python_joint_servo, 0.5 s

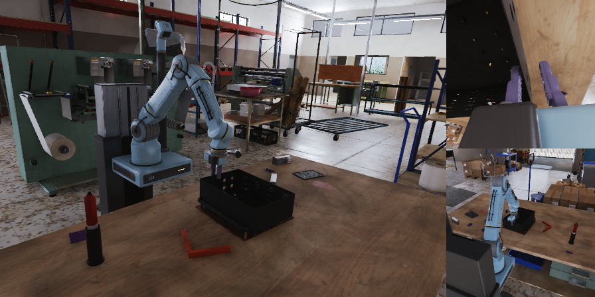R joints -13 35 -9 110 -2 42 84, 537 54 113, 0 0 -100, -99 11 0, 26. Torso joints 480. Base. Camera 1325 -753 559, -66 70 -28, 72 70 4
arm.servo_j([-0.232, 0.602, -0.160, 1.920, -0.037, 0.735, 1.470])
arm.gripper.move(0.026)
torso.move(0.480)
base.move(0.000, 0.000, 0.000)

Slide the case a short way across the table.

arm.servo_j([-0.232, 0.606, -0.159, 1.928, -0.032, 0.723, 1.472])
arm.gripper.move(0.000)
